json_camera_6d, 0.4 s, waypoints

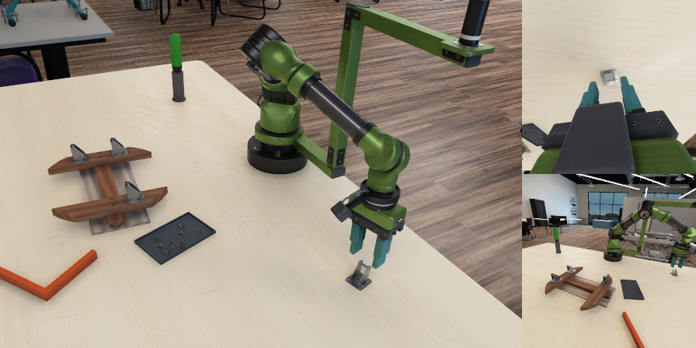R 205 152 908, -3 85 53, 68 41 -61, 42. Camera 674, 3 -84 -54
{"arm": {"position": [0.205, 0.152, 0.908], "rotation": [0.737, -0.343, 0.583, 0.675, 0.410, -0.613], "gripper": 0.042}}

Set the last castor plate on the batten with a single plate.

{"arm": {"position": [0.201, 0.177, 0.922], "rotation": [0.743, -0.339, 0.577, 0.669, 0.413, -0.618], "gripper": 0.042}}
